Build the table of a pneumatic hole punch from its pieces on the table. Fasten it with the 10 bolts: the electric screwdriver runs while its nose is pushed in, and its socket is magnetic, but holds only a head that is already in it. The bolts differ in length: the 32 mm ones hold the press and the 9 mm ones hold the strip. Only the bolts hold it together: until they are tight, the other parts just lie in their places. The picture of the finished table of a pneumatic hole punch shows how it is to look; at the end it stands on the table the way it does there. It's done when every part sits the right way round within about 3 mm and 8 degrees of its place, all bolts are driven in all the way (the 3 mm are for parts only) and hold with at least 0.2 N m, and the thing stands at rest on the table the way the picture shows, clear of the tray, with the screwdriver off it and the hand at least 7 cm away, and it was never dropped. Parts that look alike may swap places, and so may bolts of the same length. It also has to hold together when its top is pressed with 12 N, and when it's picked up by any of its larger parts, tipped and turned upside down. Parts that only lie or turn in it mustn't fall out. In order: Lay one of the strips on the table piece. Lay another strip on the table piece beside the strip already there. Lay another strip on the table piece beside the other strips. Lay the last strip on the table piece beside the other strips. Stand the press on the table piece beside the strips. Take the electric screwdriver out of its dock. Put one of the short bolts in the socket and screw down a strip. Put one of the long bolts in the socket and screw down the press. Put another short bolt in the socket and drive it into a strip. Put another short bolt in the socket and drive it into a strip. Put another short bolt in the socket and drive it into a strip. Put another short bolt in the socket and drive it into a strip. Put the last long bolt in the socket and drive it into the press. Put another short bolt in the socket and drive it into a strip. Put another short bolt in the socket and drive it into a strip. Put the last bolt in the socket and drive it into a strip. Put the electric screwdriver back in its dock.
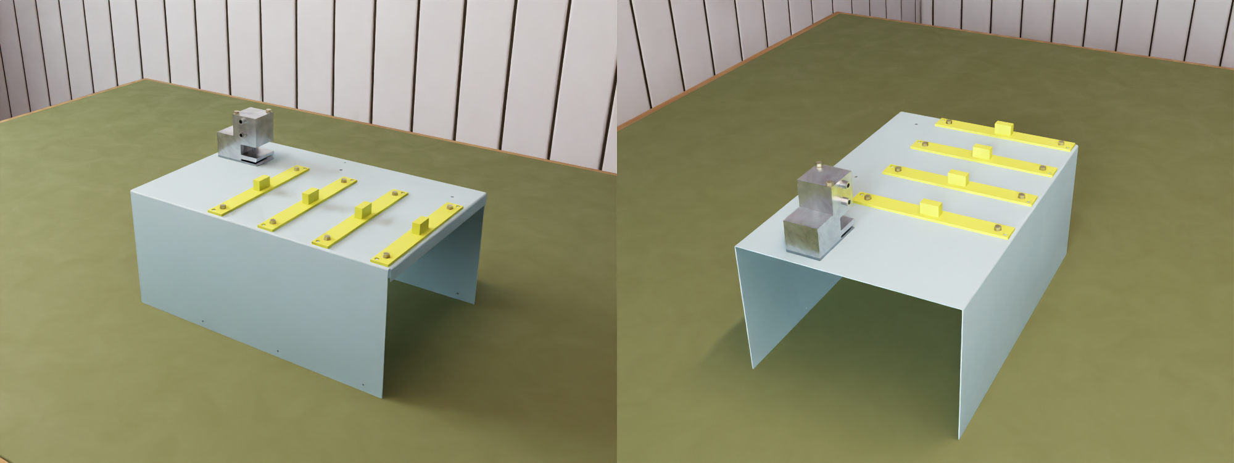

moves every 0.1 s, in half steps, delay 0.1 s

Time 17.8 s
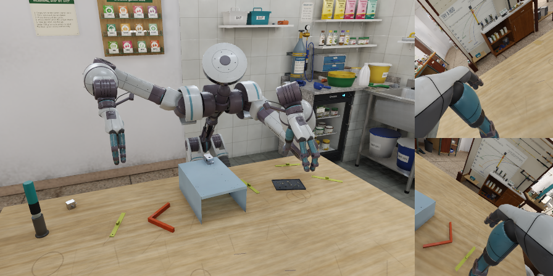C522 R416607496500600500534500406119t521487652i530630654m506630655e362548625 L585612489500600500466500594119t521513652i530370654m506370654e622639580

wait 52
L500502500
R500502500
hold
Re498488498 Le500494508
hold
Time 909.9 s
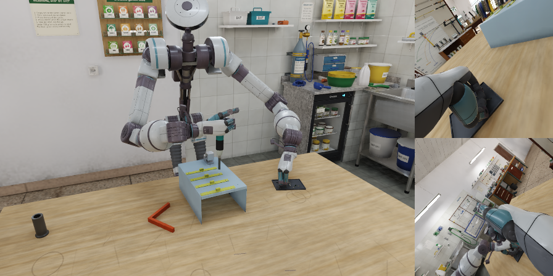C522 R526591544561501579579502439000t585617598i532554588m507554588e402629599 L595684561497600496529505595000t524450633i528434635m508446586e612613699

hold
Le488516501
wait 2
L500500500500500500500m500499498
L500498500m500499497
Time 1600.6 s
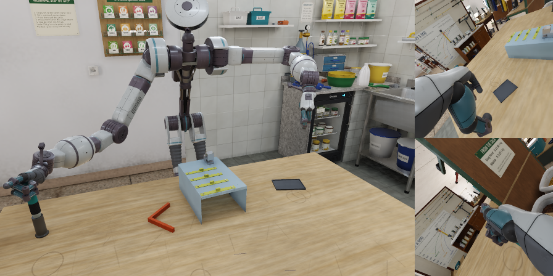C522 R354629456579511440439505421000t571623596i533548575m507547582e370629615 L625615596500600500517500598038t522482643i522401644m508445593e637541733

Rt510496502i500542551m500544550
Rt510496502i501547543m500548545
R500500500t507496501i501535519m500534521
Ri501515505m500518506
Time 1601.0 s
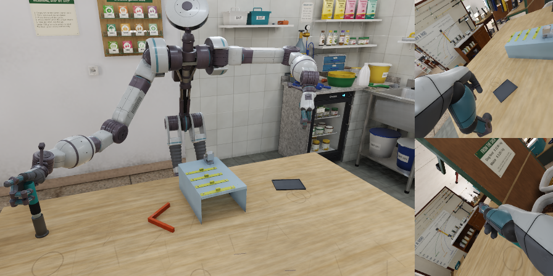C522 R354630456579512440439505421000t580620598i532582625m507585631e370629615 L625615596500600500517500599038t522482643i522401644m508445593e637541733

Ri500508501m500510502
hold
hold
hold
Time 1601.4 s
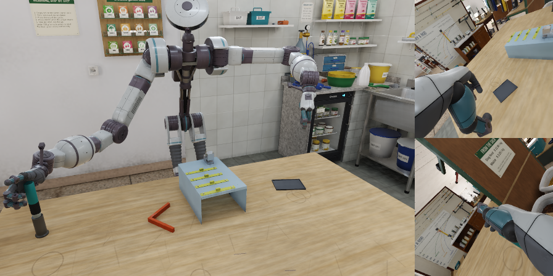C522 R354629456579512440439505421000t583618598i533600630m507604638e370629615 L625615596500600500517500598038t522482643i522401644m508445593e637541733

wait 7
R500500502
R498500502
hold
R496498502
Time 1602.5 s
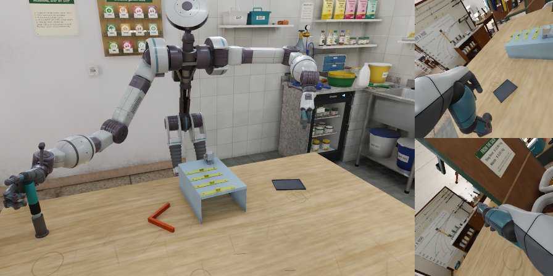C522 R354630457579512440439505421000t583618598i533600630m507605638e370630616 L625615596500600500517500598038t522482643i522401644m508445593e637541733

R494498502
R492498504
R488500503
R484498503
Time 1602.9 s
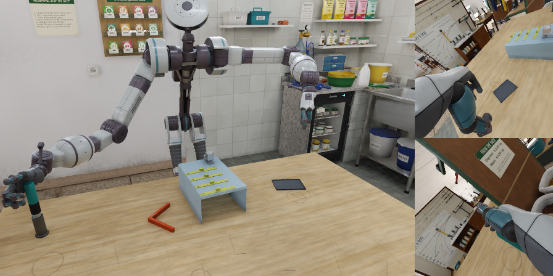C522 R353629457579512440439505421000t583618598i533600630m507605638e369629616 L625615596500600500517500598038t522482643i522401644m508445593e637541733

R478498503
R472498502
R466500504
R458496506
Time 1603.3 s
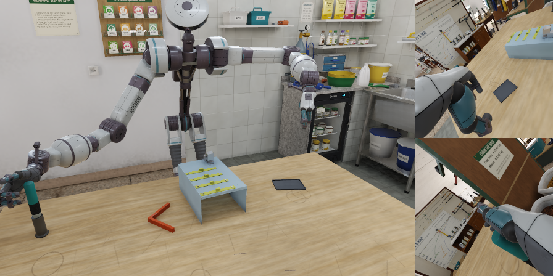C522 R348629458579511440439505421000t583618598i533600630m507605638e368628615 L625615596500600500517500599038t522482643i522401644m508445593e637541733

R449494507
R443494509
R441496513
R441496513
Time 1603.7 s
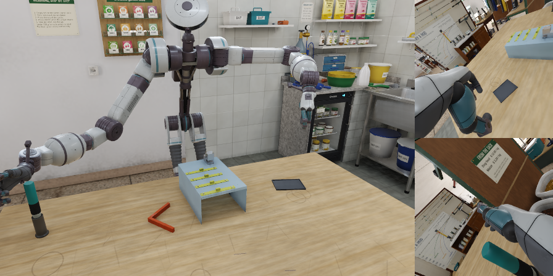C522 R338628459579511440439505421000t583618598i533600630m507605638e364625614 L625615596500600500517500598038t522482643i522401644m508445593e637541733

R445496511
R458496506
R470496504
R484498501
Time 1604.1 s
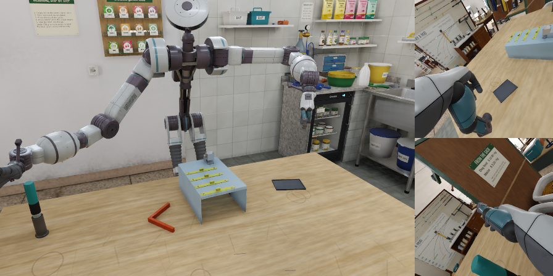C522 R327627461579511440439505421000t583618598i533600630m507605638e359620612 L625615596500600500517500598038t522482643i522401644m508445593e637541733

R492498500
R496498500
hold
hold
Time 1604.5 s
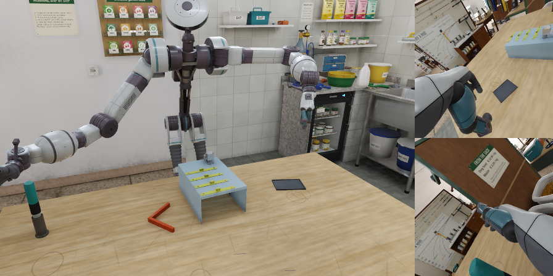C522 R326627461579512440439505421000t583618598i533600630m507605638e358619612 L625615596500600500517500599038t522482643i522401644m508445593e637541733

hold
hold
hold
hold
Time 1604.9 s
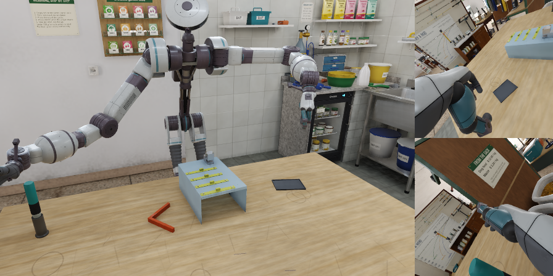C522 R326627461579512440439505421000t583618598i533600630m507605638e358619612 L625615596500600500517500598038t522482643i522401644m508445593e637541733

hold
hold
hold
hold
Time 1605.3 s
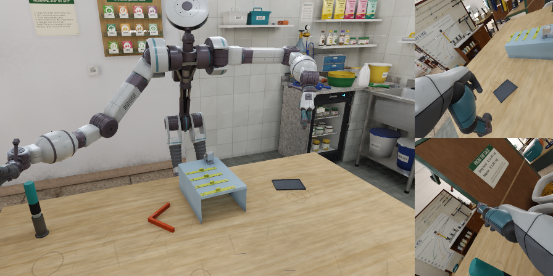C522 R326627461579512440439505421000t583618598i533600630m507605638e358619612 L625615596500600500517500598038t522482643i522401644m508445593e637541733

done
